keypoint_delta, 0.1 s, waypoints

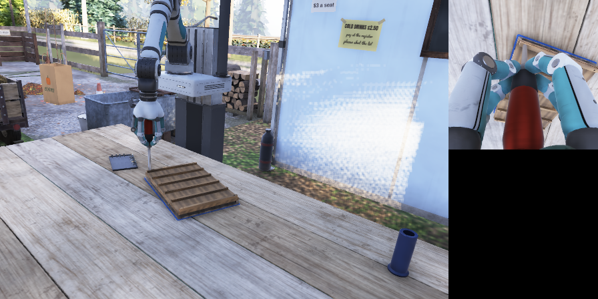R -250 384 1098, -1 100 -1, 100 1 -7, 21, tips 0 -19 145, 18 -8 145, 13 14 145, -8 15 145, -17 -4 145. Base. Camera 1293, 2 34 94, 100 -5 0

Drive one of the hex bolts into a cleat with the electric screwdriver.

R500504502514501499486501501t499524484i469514475m479480481r516472476l530505479 B500500500
